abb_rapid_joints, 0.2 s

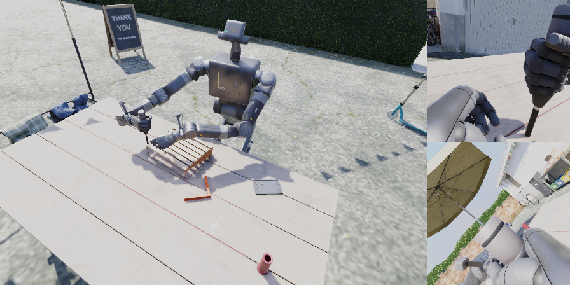R joints 49 36 -24 48 141 -96 -3, 506 -253 243, -56 82 9, 82 55 15, 0, tips 36 65 102, 20 35 72, 6 33 72, -9 29 68, -21 28 67. L joints 55 -4 -55 66 52 -39 39, 548 -227 128, -15 -71 -69, -92 35 -16, 4, tips 17 -33 106, 18 -61 108, 6 -43 74, -10 -41 66, -21 -39 59. Torso joints 270. Base. Camera 1292 431 948, -70 -29 -65, -42 90 5
T_ROB_R: MoveAbsJ [49.2,36.0,-23.7,48.4,141.1,-95.8,-3.3], vmax, fine, tool0;
T_ROB_R: g_MoveTo 0.0;
T_ROB_R: Set_thumb [36.5,65.4,101.5];
T_ROB_R: Set_index [19.6,34.8,72.0];
T_ROB_R: Set_middle [5.6,33.3,71.8];
T_ROB_R: Set_ring [-8.8,28.8,68.1];
T_ROB_R: Set_little [-21.0,27.9,66.8];
T_ROB_L: MoveAbsJ [55.2,-3.6,-55.1,65.8,51.9,-38.8,38.5], vmax, fine, tool0;
T_ROB_L: g_MoveTo 4.4;
T_ROB_L: Set_thumb [17.3,-33.0,106.1];
T_ROB_L: Set_index [18.1,-61.4,107.6];
T_ROB_L: Set_middle [5.8,-43.4,73.8];
T_ROB_L: Set_ring [-9.6,-40.7,65.5];
T_ROB_L: Set_little [-21.5,-39.0,59.2];
Set_torso [270.0];
Set_base [0.0,0.0,0.0];

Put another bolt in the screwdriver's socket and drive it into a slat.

T_ROB_R: MoveAbsJ [49.1,35.8,-23.8,47.6,140.9,-96.1,-3.6], vmax, fine, tool0;
T_ROB_R: Set_thumb [33.6,70.8,99.1];
T_ROB_R: Set_index [21.7,44.7,55.0];
T_ROB_R: Set_middle [5.4,43.2,57.7];
T_ROB_R: Set_ring [-10.7,42.9,51.1];
T_ROB_R: Set_little [-21.9,38.9,47.1];
T_ROB_L: MoveAbsJ [55.2,-3.7,-55.1,65.7,51.9,-38.8,38.5], vmax, fine, tool0;
T_ROB_L: Set_index [18.1,-60.6,107.5];
T_ROB_L: Set_middle [5.7,-43.6,74.1];
T_ROB_L: Set_ring [-9.7,-40.8,65.1];
T_ROB_L: Set_little [-21.6,-38.6,59.4];
